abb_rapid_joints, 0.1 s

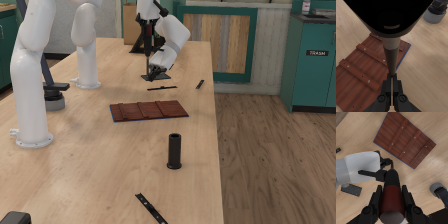R joints 25 20 35 77 -11 85 97, 402 117 333, -1 1 -100, -61 -79 -1, 34. L joints -4 16 12 122 38 76 37, 417 139 125, -48 -59 -65, -77 63 0, 2. Camera 629 -1479 593, -8 93 -37, 100 9 2
T_ROB_R: MoveAbsJ [25.2,20.2,35.2,77.4,-10.9,85.5,96.9], vmax, fine, tool0;
T_ROB_R: g_MoveTo 34.3;
T_ROB_L: MoveAbsJ [-4.2,16.5,11.7,122.0,38.2,76.3,37.1], vmax, fine, tool0;
T_ROB_L: g_MoveTo 1.7;

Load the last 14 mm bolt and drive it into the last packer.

T_ROB_R: MoveAbsJ [24.1,21.3,37.2,76.5,-11.9,86.1,80.5], vmax, fine, tool0;
T_ROB_R: g_MoveTo 0.0;
T_ROB_L: MoveAbsJ [-4.3,16.5,11.7,121.9,38.3,76.6,37.0], vmax, fine, tool0;
T_ROB_L: g_MoveTo 0.0;
